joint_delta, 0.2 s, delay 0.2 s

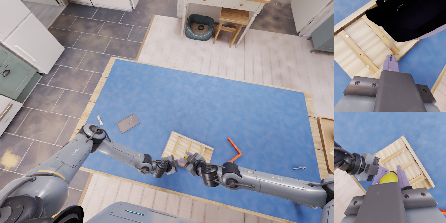R joints 53 52 -115 129 -10 -45 64, 253 -85 175, 26 42 -87, 84 -54 -1, 36. L joints 39 21 -121 96 9 -40 55, 221 -59 39, 27 -51 -82, -89 -46 0, 2. Torso joints 745. Base. Camera 215 12 932, 35 8 -93, 21 -98 0

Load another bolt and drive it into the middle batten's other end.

R510510508520477494516464 L499499501497498502501498 B500500500
